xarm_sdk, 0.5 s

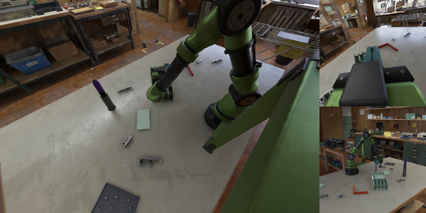R 361 67 196, 51 -86 -6, -86 -51 2, 7. Camera 31 449 536, 41 -41 -81, -71 -71 0
arm.set_servo_cartesian([361.4, 67.4, 196.0, 160.9, -86.1, -40.0])
arm.set_gripper_position(62)

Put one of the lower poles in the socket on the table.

arm.set_servo_cartesian([400.5, 34.6, 247.4, 168.1, -65.5, -45.9])
arm.set_gripper_position(0)
